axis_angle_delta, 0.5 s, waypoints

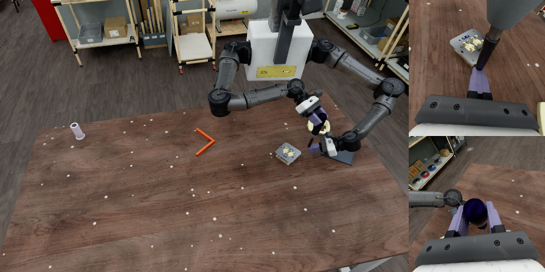R 502 101 1018, 69 58 -43, 64 -76 0, 37. L 506 119 819, -14 -87 -48, -99 16 0, 0. Base. Camera 1288 -386 1824, -66 -1 -75, 1 100 -2

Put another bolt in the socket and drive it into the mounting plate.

right position: 0.0 0.1 0.0; gripper: 2.7
left position: -0.4 0.0 0.2; rotation: 0.00 0.00 1.00 18.5; gripper: 0.0
base: 0.0 0.0 0.0
